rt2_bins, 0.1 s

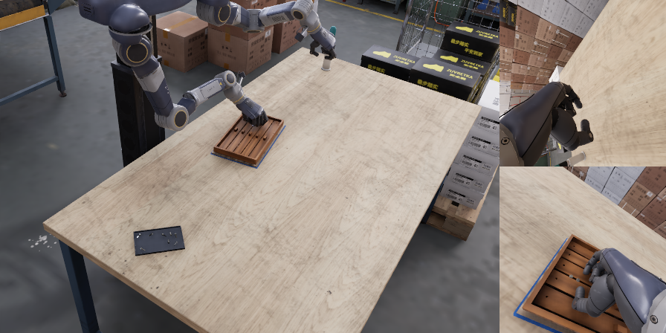R 272 261 18, 0 20 -98, 98 17 4, 14, tips 17 26 107, 17 68 108, 6 44 74, -10 40 66, -21 39 59. L 416 497 278, -19 37 -91, -97 -24 11, 13, tips 18 -27 106, 17 -67 107, 7 -43 74, -10 -40 66, -21 -39 59. Base. Camera 1098 -1188 1115, -39 68 -62, 84 54 7

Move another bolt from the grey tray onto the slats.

0 128 128 131 128 128 128 216 128 128 128 128 128 128 128 128 128 128 128 128 128 128 128 128 128 128 128 128 128 221 128 128 128 128 128 128 128 128 128 128 128 128 128 128 128 128 128 128
